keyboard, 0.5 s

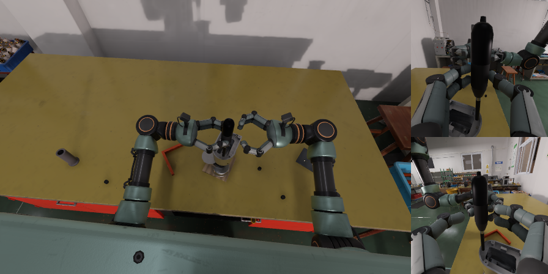R 102 448 298, -100 0 -1, -1 0 100, 47, tips 0 -33 130, 12 32 131, -12 32 131. L 61 468 301, 99 -2 -13, -13 1 -99, 26, tips 0 22 145, 12 -21 146, -12 -21 146. Base. Camera 799, 1 84 54, 100 -1 0

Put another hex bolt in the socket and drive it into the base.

R> d7 s1 L> d6 s1 x15 B -3 -55 -0.7
